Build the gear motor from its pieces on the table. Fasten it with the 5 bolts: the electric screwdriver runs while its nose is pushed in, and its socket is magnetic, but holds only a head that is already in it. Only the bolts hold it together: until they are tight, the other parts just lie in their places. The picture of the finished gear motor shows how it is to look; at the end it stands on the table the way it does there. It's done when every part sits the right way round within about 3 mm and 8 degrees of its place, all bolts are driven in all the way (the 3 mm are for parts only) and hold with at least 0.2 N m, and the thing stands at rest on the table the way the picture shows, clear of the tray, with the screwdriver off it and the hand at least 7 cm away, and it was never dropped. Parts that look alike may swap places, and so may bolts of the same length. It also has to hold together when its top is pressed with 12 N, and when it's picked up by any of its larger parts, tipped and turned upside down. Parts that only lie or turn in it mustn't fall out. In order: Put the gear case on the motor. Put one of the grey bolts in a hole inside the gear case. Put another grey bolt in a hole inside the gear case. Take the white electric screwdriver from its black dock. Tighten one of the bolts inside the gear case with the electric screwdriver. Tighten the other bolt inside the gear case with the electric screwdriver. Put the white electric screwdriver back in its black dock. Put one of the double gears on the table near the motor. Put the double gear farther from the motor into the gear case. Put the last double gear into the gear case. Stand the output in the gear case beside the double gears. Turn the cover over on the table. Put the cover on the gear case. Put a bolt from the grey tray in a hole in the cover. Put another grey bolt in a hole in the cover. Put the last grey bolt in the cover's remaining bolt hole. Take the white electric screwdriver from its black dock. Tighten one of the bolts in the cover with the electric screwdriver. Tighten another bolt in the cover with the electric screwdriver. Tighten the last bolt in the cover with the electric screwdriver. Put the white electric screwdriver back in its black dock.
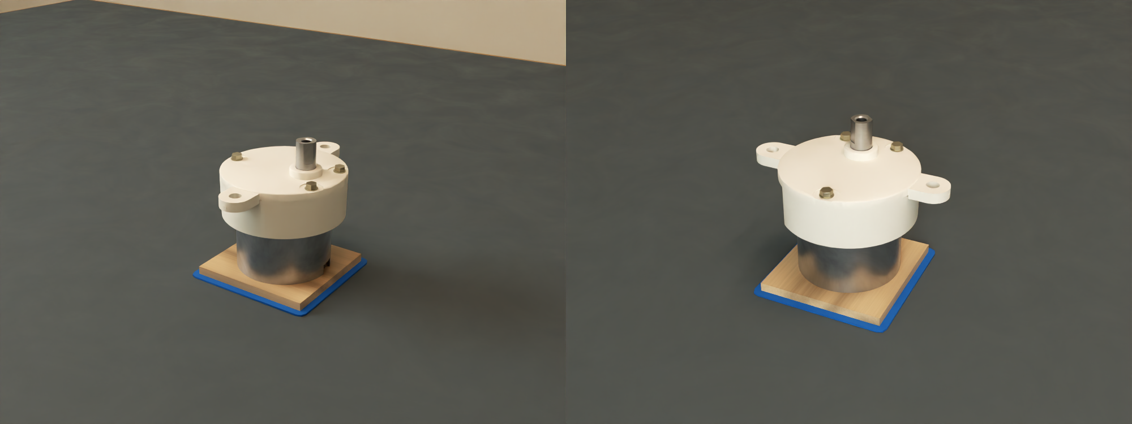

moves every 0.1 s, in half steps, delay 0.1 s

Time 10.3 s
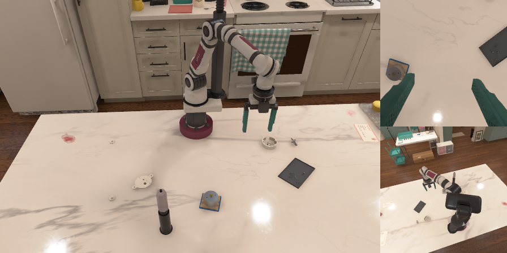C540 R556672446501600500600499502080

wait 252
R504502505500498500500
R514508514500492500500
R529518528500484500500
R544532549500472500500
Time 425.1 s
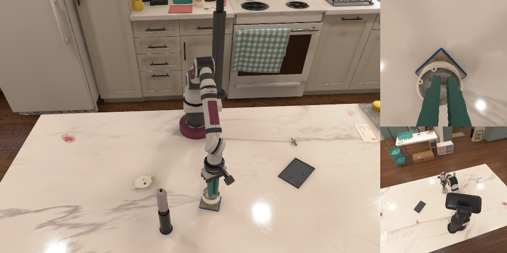C540 R515725416499600500412500453009

R500508500
R500508500
R502506499
hold
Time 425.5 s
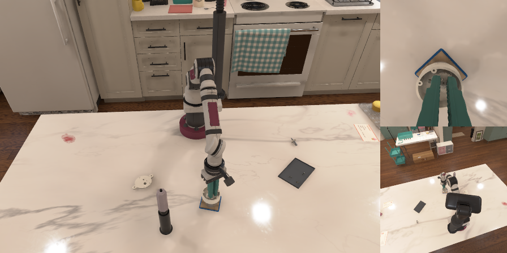C540 R515726416499600500412499453009

hold
R500500500
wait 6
R502500499
R502502499
hold
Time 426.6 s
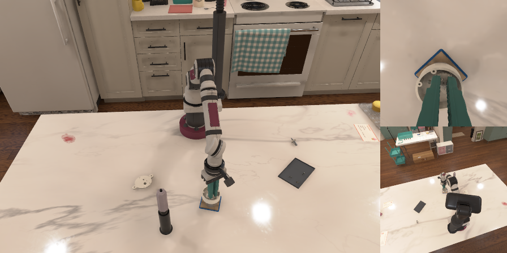C540 R515727416499600500412499453009

R502504496
hold
R502502496499500498500
hold
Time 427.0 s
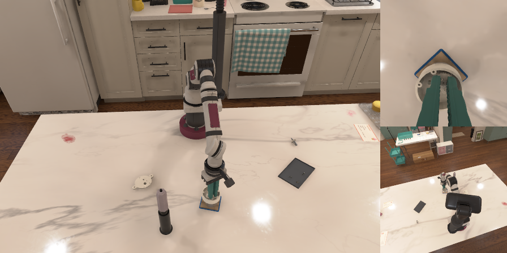C540 R515727416499600501412500453009

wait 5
R503504497
hold
R503504497
hold
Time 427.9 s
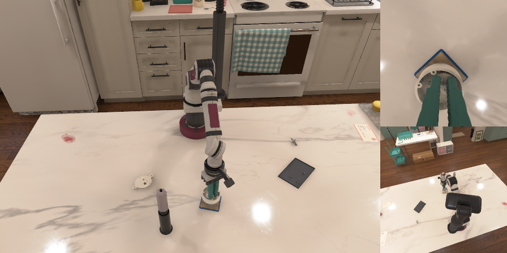C540 R515727416499600501412500453009

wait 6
R502502499
R502504499
hold
hold
hold
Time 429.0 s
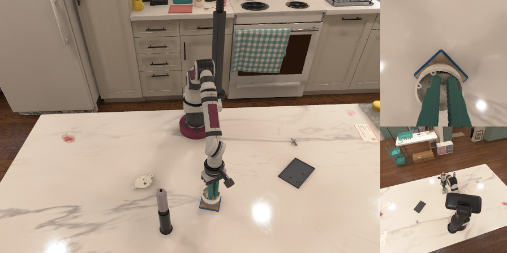C540 R515728416499600500412500453009

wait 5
R502504499
hold
hold
hold
hold
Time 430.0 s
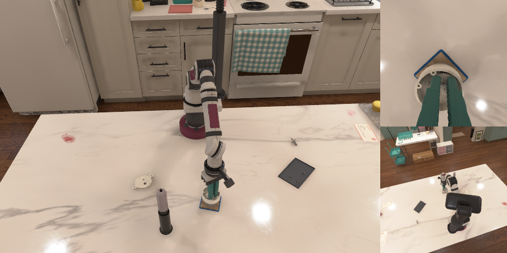C540 R515728416499600500412500453009

hold
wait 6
R502500499
R500496500
R501490502
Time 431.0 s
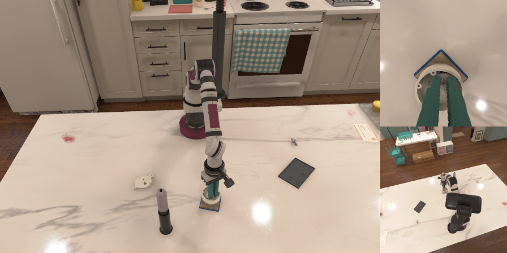C540 R515728416499600500412500453009

R501484502500498500500
R501482502500488500500
R501484502502474499500
R501490502502456499500
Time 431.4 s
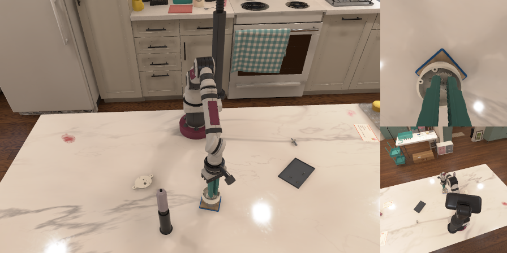C540 R515725416500600500415500448009

R500494500500438500500
R500498500500422500500
R499500498500414500500
R499500498500410500500
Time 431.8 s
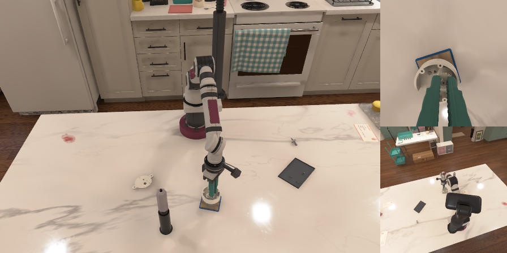C540 R515724416500600500447500415009

R500500500500408500500
R501498502500406500500
R500498500500406500500
R500498500500406500500
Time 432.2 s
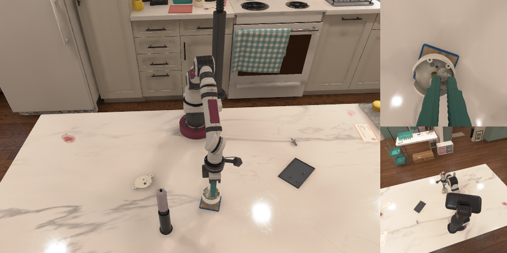C540 R515723416500600499510499400009

R500500497500408500500
R502502499500408500500
R500502500500408500500
R500500500500406500500
